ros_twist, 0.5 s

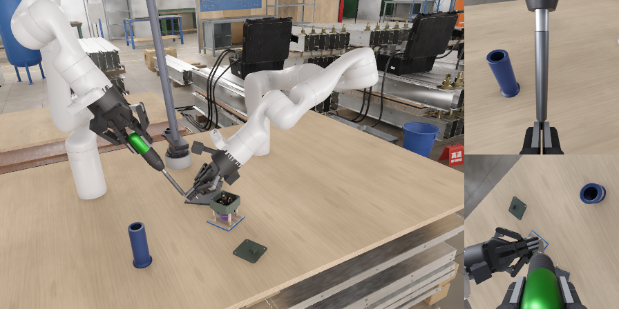R 410 -206 292, 14 47 -87, -46 -75 -48, 32. L 443 -94 135, -19 -73 -66, -96 26 -1, 1. Camera 1184 -330 605, -82 39 -43, 45 89 -3

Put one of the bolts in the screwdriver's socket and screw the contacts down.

right_twist: {linear: {x: 0.000, y: 0.000, z: 0.000}, angular: {x: 0.00, y: 0.02, z: -0.02}}
right_gripper: {position: 0.000}
left_twist: {linear: {x: -0.002, y: 0.000, z: 0.000}, angular: {x: 0.00, y: 0.00, z: 0.00}}
left_gripper: {position: 0.000}
